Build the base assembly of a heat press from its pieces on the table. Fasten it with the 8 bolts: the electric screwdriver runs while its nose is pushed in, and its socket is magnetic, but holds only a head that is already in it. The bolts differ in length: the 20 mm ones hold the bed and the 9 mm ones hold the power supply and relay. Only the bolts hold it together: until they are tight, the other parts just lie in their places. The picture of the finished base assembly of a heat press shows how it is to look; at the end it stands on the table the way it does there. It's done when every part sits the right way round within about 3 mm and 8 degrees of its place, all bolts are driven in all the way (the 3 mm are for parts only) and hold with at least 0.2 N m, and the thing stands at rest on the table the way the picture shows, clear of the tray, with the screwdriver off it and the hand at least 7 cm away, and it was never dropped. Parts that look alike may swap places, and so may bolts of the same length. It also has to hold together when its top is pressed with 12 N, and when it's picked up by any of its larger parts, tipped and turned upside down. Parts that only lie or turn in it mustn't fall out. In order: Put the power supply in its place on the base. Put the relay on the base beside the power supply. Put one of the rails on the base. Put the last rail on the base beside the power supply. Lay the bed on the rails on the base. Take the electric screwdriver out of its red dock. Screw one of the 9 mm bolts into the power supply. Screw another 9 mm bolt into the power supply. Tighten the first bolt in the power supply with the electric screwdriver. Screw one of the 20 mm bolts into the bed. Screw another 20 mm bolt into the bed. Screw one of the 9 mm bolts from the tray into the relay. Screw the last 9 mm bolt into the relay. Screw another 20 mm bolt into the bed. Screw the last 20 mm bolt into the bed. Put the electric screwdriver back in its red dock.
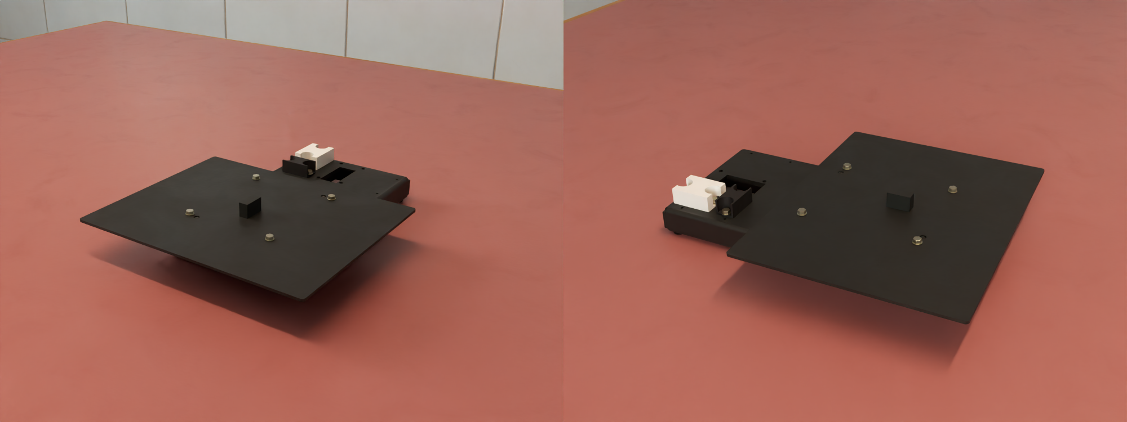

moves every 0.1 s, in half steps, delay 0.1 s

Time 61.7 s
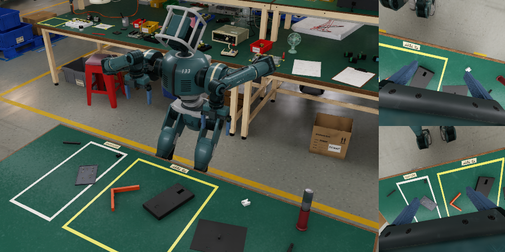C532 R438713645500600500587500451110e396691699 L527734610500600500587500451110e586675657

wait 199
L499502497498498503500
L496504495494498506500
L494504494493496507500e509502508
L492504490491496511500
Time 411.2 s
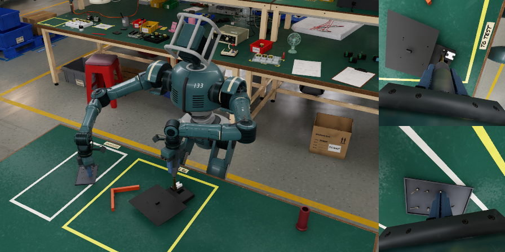C532 R373800613500600500547500412001e381730686 L480765579500600501563499578037e555709572

hold
hold
hold
L500506500
hold
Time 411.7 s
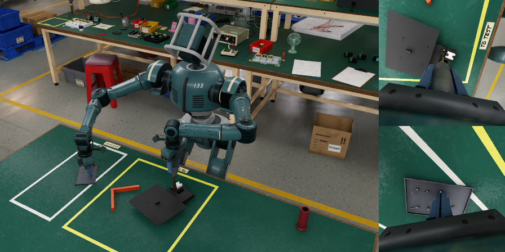C532 R373800613500600500547500412001e381730686 L480765579500600501563499578037e555709572

L500508500
hold
hold
L500508500
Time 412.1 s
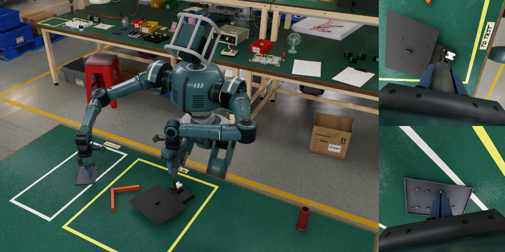C532 R373800613500600500547500412001e381730686 L480765579500600501563499578037e555710572

hold
hold
L500508500
hold
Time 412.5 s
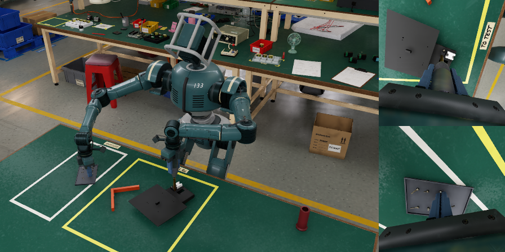C532 R373800613500600500547500412001e381730686 L480765579500600501563500578037e555710572

hold
hold
hold
hold
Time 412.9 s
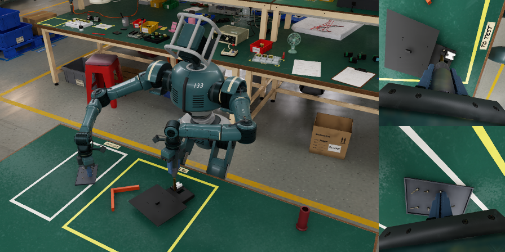C532 R373800613500600500547500412001e381730686 L480765579500600501563500578037e555710572

hold
hold
Le502532501
L501506498
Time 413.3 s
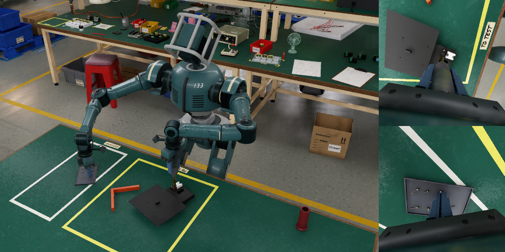C532 R373800613500600500547500412001e381730686 L480765579500600501563500578037e555712572

L501504498
L501496498
L500490500
L500484500
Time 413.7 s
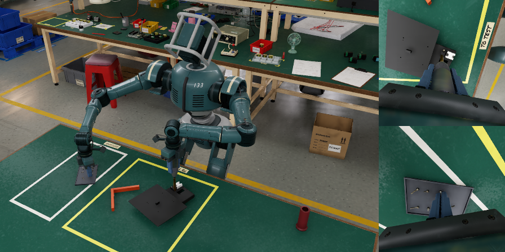C532 R373800613500600500547500412001e381730686 L480765579500600501563500578037e555713572

L497476501
L494474506
L490482512
L487488516
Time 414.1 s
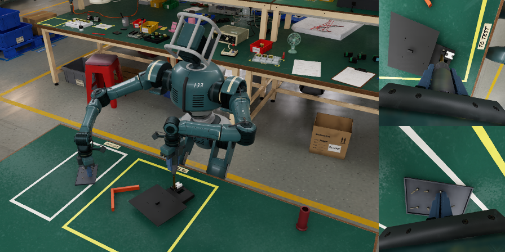C532 R373800613500600500547500412001e381730686 L479761580500600501563499578037e554711572

L486494517
L488498514
L491502511
hold
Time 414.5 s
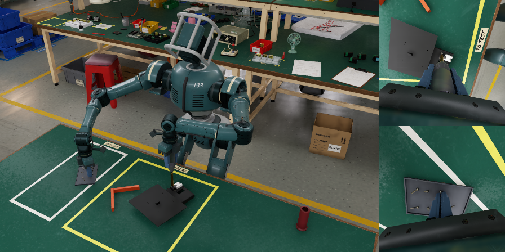C532 R373800613500600500547500412001e381730686 L477760583500600501563500578037e551711572

L498502503
L500502500
hold
hold
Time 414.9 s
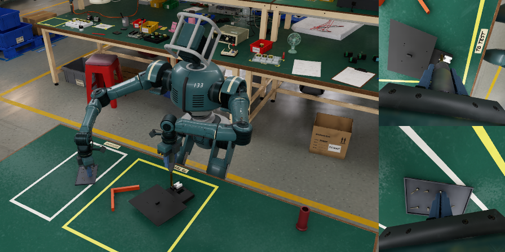C532 R373800613500600500547500412001e381730686 L476761583500600501563500578037e551711572

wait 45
L498500499
hold
L500502500
L500502500
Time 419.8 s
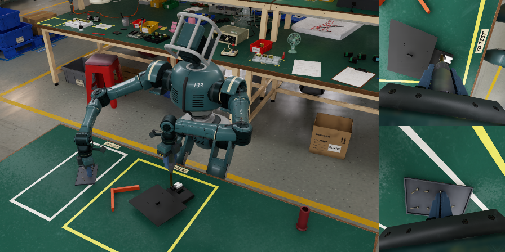C532 R373800613500600500547500412001e381730686 L476761583500600501563500578037e550712572

L500504500
L500504500
L500504500
L500498500
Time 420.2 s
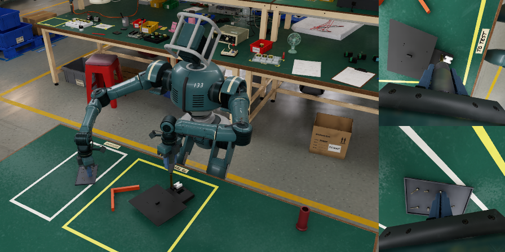C532 R373800613500600500547500412001e381730686 L476762583500600501563499578037e550712572

hold
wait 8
L502500501
hold
L501500503
